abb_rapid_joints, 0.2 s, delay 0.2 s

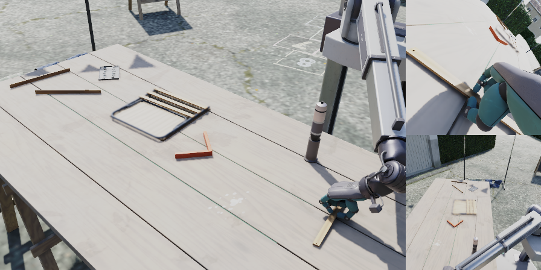R joints -33 72 285 -35 -91 120, 693 283 5, 0 -4 -100, 15 -99 4, 0, tips 18 35 104, 18 61 104, 7 32 72, -8 29 65, -17 31 58. Torso joints 691. Base. Camera 1575 566 853, -61 -56 -56, -68 73 1
MoveAbsJ [-33.1,72.4,285.2,-34.9,-90.9,119.6], vmax, fine, tool0;
g_MoveTo 0.0;
Set_thumb [17.7,34.7,103.8];
Set_index [18.5,61.2,104.2];
Set_middle [6.9,32.4,71.5];
Set_ring [-7.7,29.2,64.9];
Set_little [-16.8,30.9,57.6];
Set_torso [691.0];
Set_base [0.0,0.0,0.0];

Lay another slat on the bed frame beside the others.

MoveAbsJ [-33.3,74.7,272.0,-35.5,-91.9,119.3], vmax, fine, tool0;
Set_thumb [17.7,39.5,101.9];
Set_index [19.5,56.1,102.0];
Set_middle [6.9,32.4,71.4];
Set_ring [-8.1,29.7,64.3];
Set_little [-16.2,31.0,58.2];
Set_base [0.1,0.1,0.0];
